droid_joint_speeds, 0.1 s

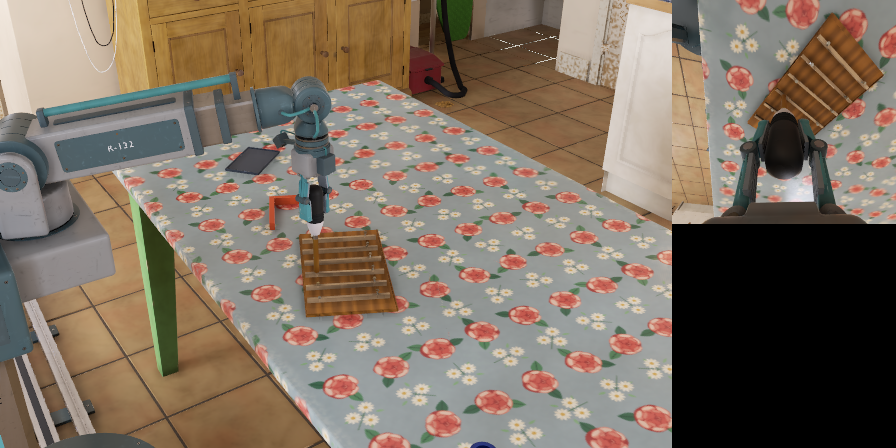R joints 21 96 33 33 0 -97 54, 537 -188 167, 0 -1 -100, 97 26 0, 36. Torso joints 605. Base. Camera -124 -1386 914, 44 75 -50, 86 -52 -2

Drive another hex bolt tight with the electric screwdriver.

[-0.17, -0.02, 0.027, 0.027, -0.24, -0.13, 0.14, 0.79, 0.000, 0.000, 0.000, 0.00]
